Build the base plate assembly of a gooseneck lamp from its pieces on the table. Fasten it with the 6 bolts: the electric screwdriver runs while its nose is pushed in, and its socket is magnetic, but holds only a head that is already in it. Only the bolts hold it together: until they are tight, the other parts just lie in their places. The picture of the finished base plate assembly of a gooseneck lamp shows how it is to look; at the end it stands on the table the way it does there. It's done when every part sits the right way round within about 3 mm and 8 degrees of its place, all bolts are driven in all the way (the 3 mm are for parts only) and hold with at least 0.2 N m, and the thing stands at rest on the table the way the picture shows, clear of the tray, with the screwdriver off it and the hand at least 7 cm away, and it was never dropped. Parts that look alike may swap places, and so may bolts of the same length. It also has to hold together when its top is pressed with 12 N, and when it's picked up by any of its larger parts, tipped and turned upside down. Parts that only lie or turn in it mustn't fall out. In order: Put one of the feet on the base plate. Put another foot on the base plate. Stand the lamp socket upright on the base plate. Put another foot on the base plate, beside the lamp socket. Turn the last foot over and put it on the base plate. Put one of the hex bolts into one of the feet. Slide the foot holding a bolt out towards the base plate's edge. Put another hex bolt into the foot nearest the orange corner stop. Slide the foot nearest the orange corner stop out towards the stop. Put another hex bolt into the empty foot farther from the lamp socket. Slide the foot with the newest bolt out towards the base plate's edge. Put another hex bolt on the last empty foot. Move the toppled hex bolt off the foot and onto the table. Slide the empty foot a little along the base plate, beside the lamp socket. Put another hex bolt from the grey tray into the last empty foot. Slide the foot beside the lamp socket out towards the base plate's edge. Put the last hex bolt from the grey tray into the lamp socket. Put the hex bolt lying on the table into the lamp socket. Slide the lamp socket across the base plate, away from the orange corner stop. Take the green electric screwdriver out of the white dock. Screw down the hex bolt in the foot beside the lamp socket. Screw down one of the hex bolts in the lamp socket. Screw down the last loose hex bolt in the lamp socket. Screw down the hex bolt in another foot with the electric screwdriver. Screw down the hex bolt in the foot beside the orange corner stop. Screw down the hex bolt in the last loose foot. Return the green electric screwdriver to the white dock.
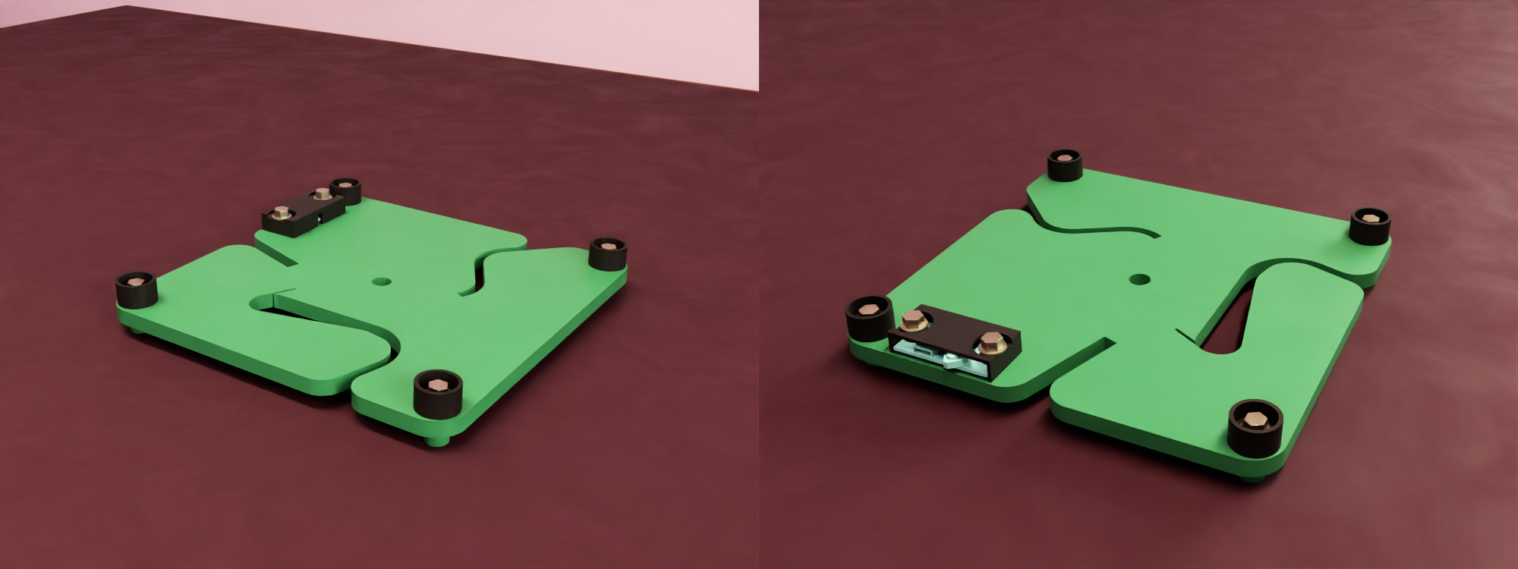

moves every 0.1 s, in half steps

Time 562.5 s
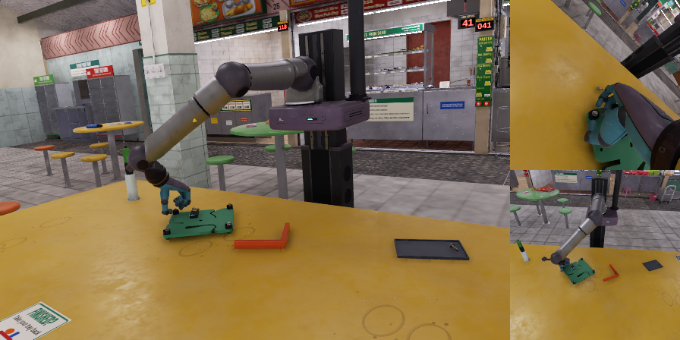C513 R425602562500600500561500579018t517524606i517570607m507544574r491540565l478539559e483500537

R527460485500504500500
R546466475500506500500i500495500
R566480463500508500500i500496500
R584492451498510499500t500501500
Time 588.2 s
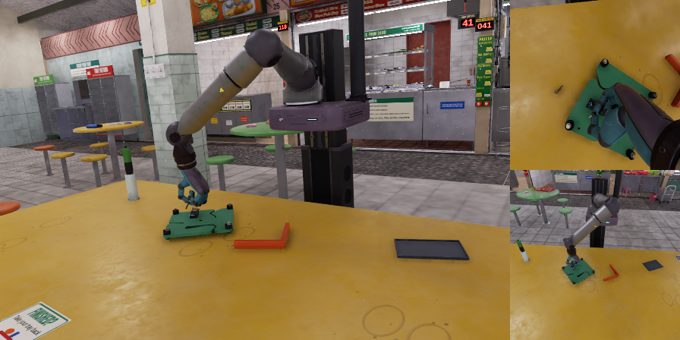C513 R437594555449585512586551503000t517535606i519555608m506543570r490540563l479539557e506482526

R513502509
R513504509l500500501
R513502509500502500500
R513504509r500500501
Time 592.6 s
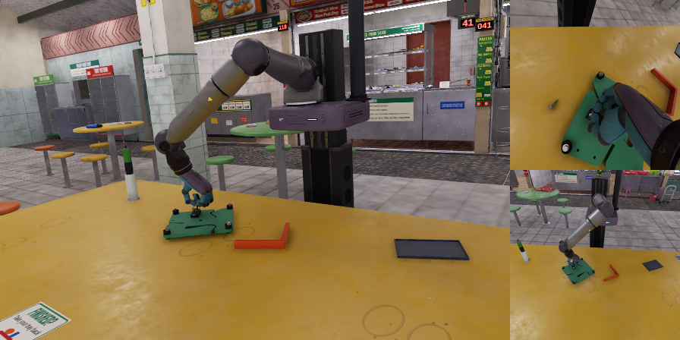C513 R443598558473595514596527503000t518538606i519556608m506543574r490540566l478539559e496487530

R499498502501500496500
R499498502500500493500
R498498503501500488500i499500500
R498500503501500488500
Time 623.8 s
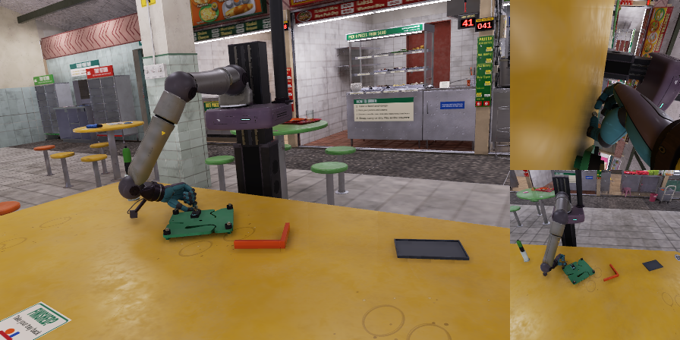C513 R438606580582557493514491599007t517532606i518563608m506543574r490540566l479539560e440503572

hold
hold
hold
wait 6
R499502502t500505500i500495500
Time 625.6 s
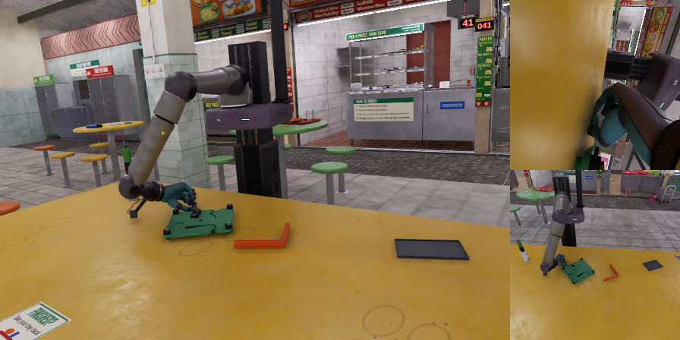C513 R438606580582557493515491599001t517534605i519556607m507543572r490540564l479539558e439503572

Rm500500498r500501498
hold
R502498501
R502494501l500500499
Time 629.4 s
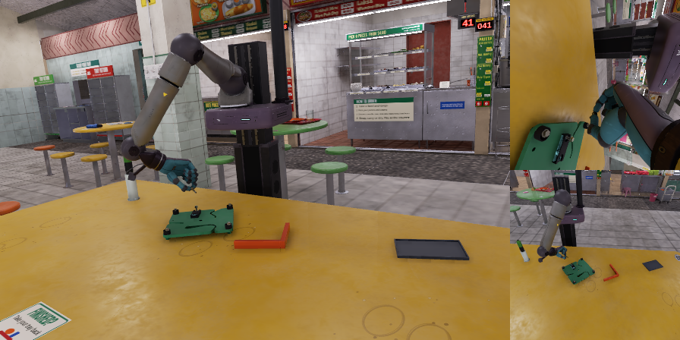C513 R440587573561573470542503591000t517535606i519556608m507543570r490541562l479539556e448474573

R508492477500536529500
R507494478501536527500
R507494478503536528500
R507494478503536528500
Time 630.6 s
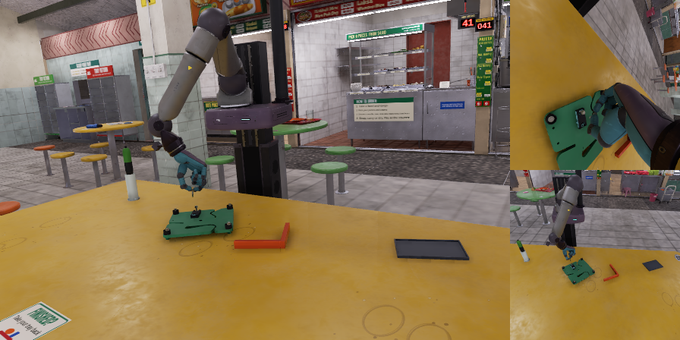C513 R441586559497591460581526552000t517535606i519556608m507543570r490541562l479539556e471458575

R509492470513542523500
R509494472516542523500
R509494472516542523500
R506496473516542523500
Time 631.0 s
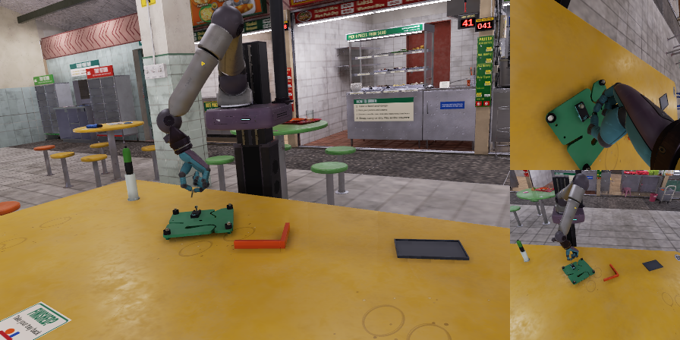C513 R442585555476593471587534535000t517535606i519556608m507543570r490541562l479539556e482458575

R507496471517542521500
R507496468517544521500
R508498467518544520500
R506498466519544518500
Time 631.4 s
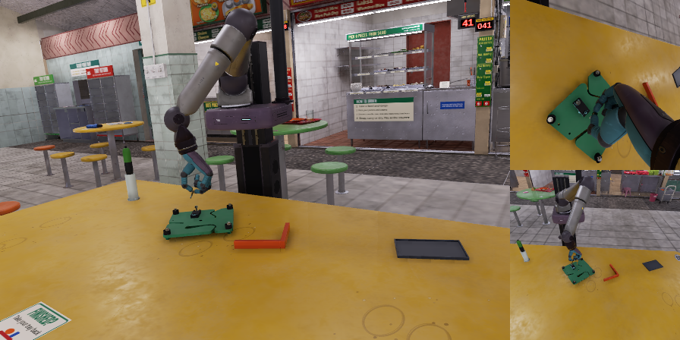C513 R443585550460591488589541518000t517535606i519556608m507543570r490541562l479539556e492461575

R505500467519544518500
R506508470519544515500
R506520473517540514500
R505540479513530509500
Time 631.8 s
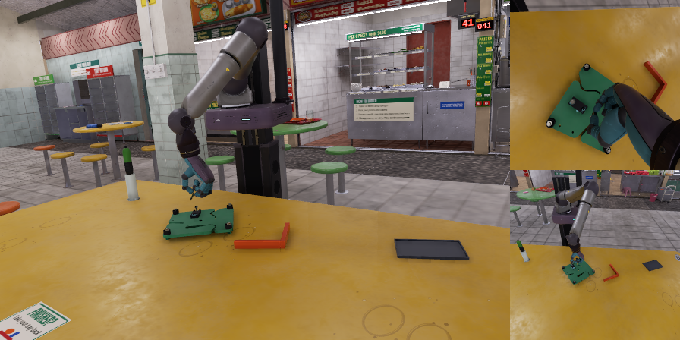C513 R443586546452587508588548501000t517535606i519556608m507543570r490541562l479539556e499469573

R502554487508520506500
R499554494
R498542499
R499526502
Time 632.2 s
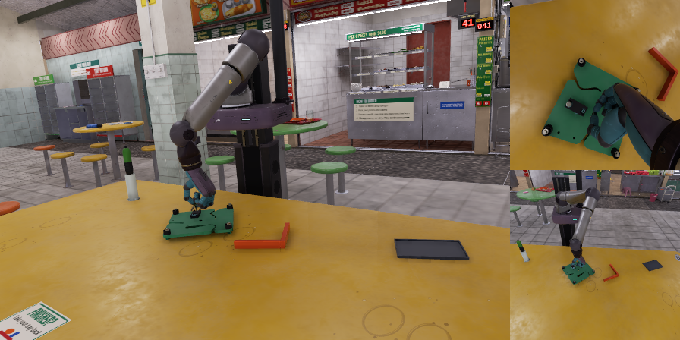C513 R444594544451586516586551495000t517535606i519556608m507543570r490541562l479539556e499477570

hold
hold
hold
hold
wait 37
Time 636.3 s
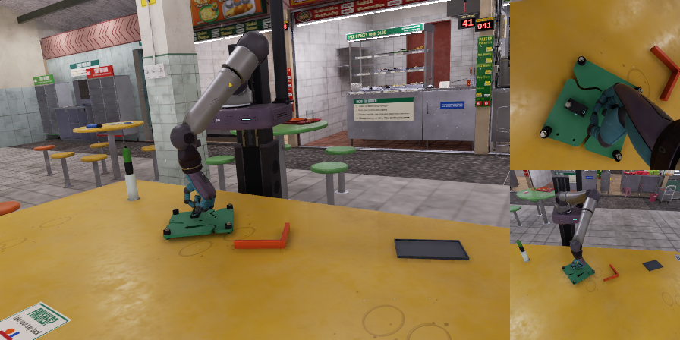C513 R444595544451586516586551495000t517535606i519556608m507543570r490541562l479539556e499478569

R500498507t500501500
R499500509499500497500
R499500512l500500501
R501500513499500494500m500500501r500500501
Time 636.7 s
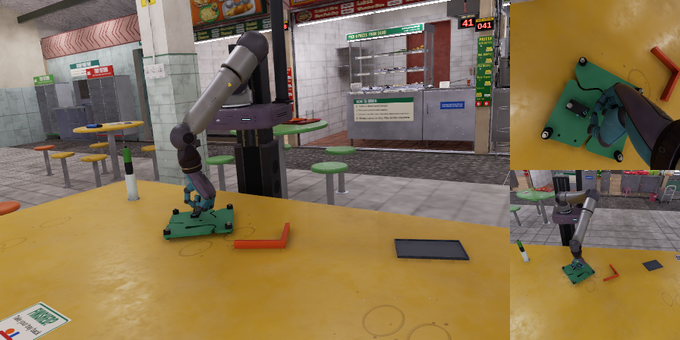C513 R444596545452586516587550495000t517535606i519555608m507543570r490541562l479539557e498478569

R501500513
R501500513499500494500
R498500513
R498500513498500496500
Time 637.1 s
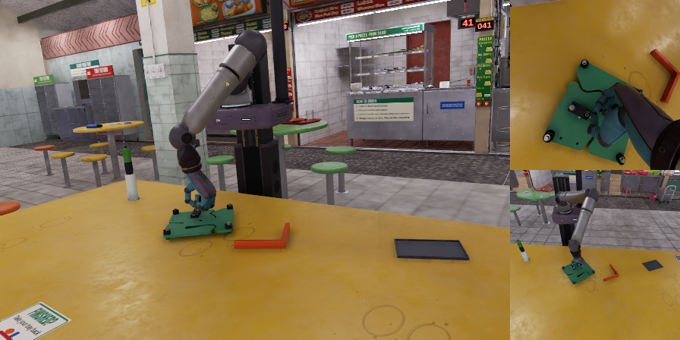C513 R444596547454587515588547495000t517535606i519555608m507543571r490541563l479539557e497477569

R499500512498500496500
R499500512
R502502508499500497500
R501504506
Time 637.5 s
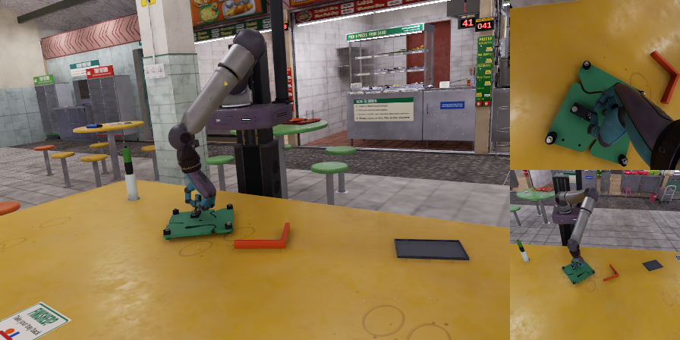C513 R444596548455588515589546495000t517535606i519555608m507543571r490541563l479539557e496476569

hold
R501502503
R499502504
R499502504
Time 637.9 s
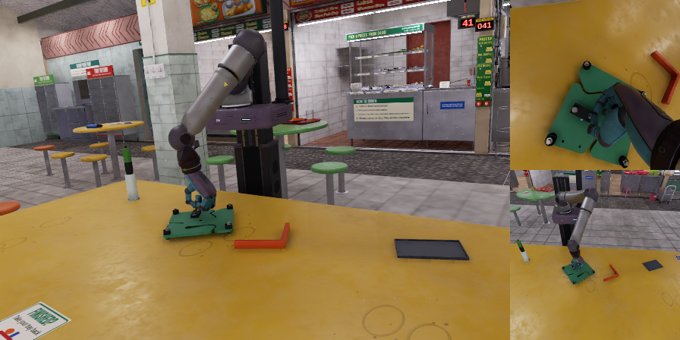C513 R444597548456588515589546495000t517535606i519555608m507543571r490541563l479539557e496476569

hold
R499502502
R499502502
R500502500
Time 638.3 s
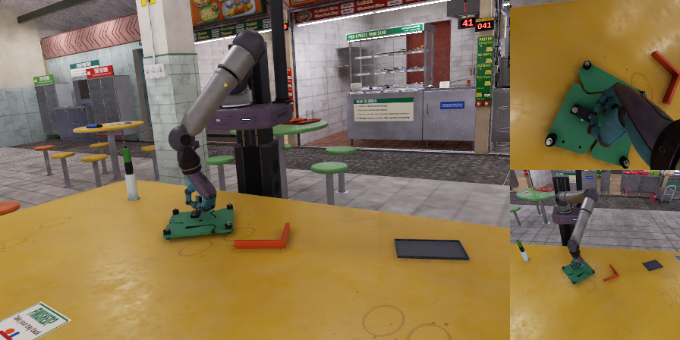C513 R444597548456588515589546495000t517535606i519555608m507543571r490541563l479539557e496477569

R502502501
R501502503498500499500
R501500503499500494500
R498500503498500492500
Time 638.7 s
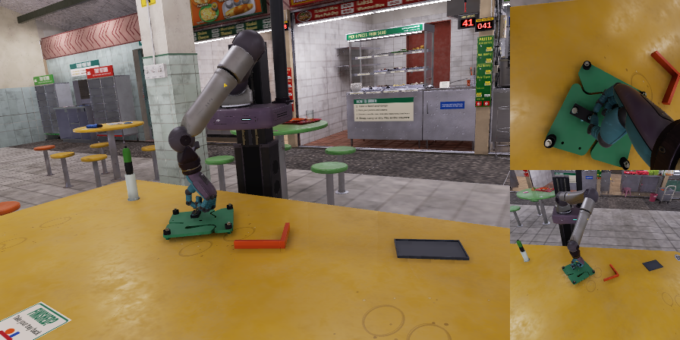C513 R445598548456589514589545495000t517535606i519555608m507543571r490541563l479539557e495477569

R496498502499500487500
R495498504498500484500
R495496504500500483500
R495496504500500483500
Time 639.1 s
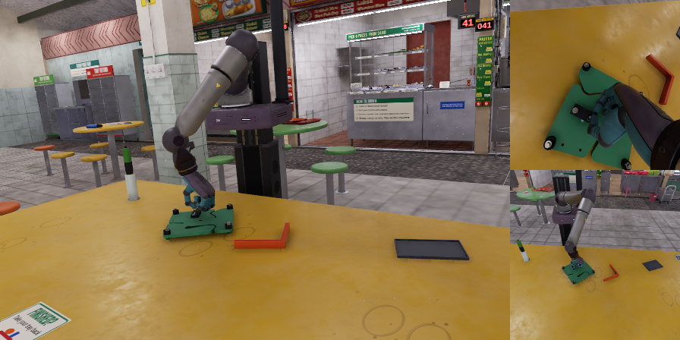C513 R444598549464592514593537494000t517535606i519555608m507543571r490541563l479539557e490476568

R496496502498500482500
R495496504498500482500
R496498502498500482500
R494498501500500483500
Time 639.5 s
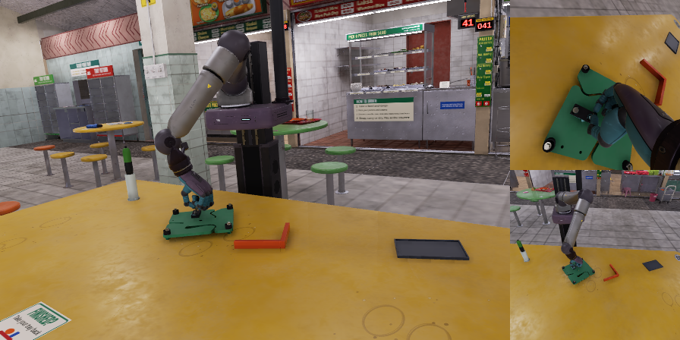C513 R444597549473595513596528494000t517535606i519555608m507543571r490541563l479539557e484476567

R496498502500500483500
R496498502501500481500
R495498504499500480500
R493498503498500482500
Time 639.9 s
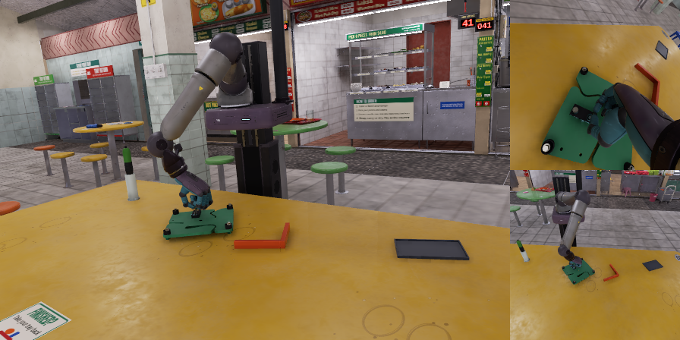C513 R444597549483598513598518494000t517535606i519555608m507543571r490541563l479539557e478477567

R495498504498500482500
R496498502498500482500
R495498504498500482500
R493500503499500480500
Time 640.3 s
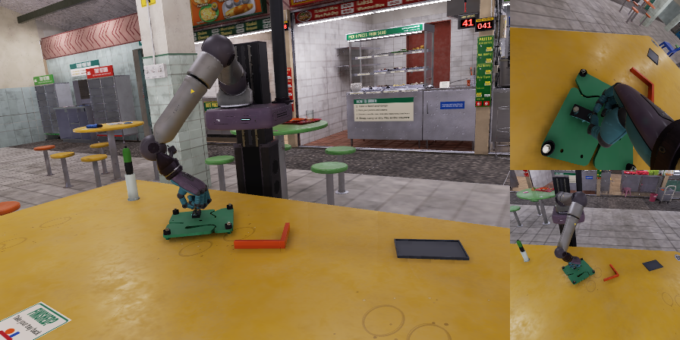C513 R444597549493599512600508494000t517535606i519555608m507543571r490541563l479539557e472479567

R493500503499500480500
R493500503500500483500
hold
hold
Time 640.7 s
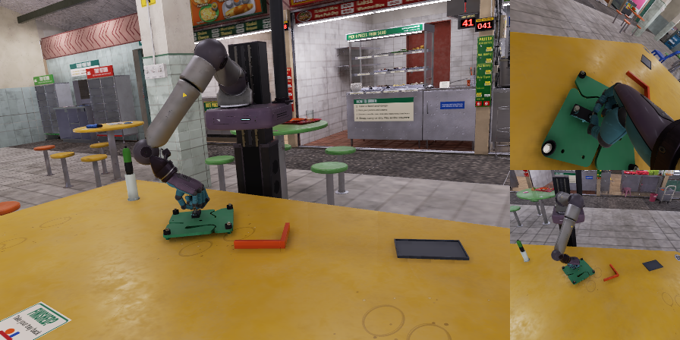C513 R443597549502599512600499494000t517535606i519555608m507543571r490541563l479539557e466481567

R499498502499500497500
hold
hold
hold
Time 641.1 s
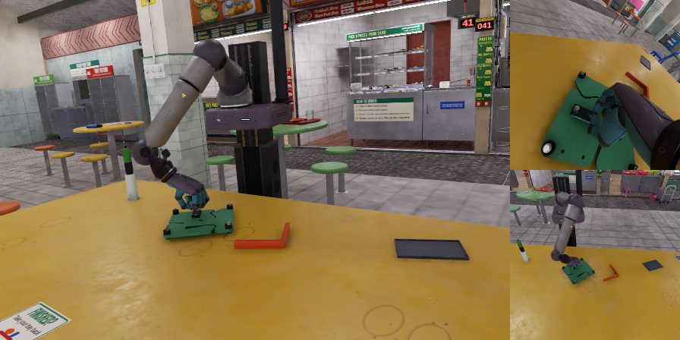C513 R443597549502599512600498494000t517535606i519555608m507543571r490541563l479539557e466481567

hold
hold
hold
hold
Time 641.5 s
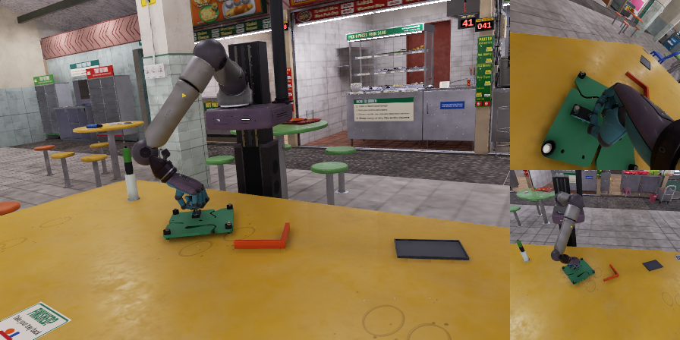C513 R443597549502599512600498494000t517535606i519555608m507543571r490541563l479539557e466481567

hold
hold
hold
R499500502499500494500
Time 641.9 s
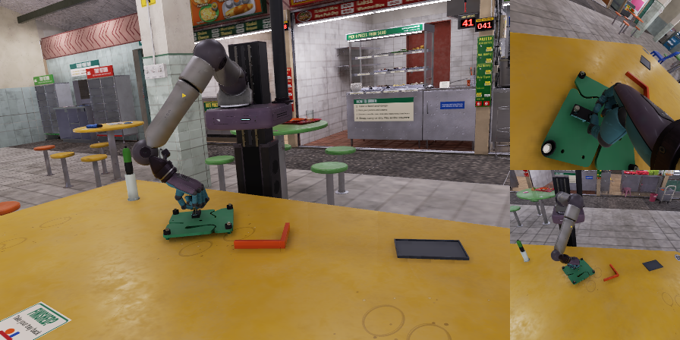C513 R443597549503599512600498494000t517536606i519554608m507543571r490541563l479539557e466481567

R496500502498500489500i500501500
R494502501500500486500
R493504503500500486500
R498506503
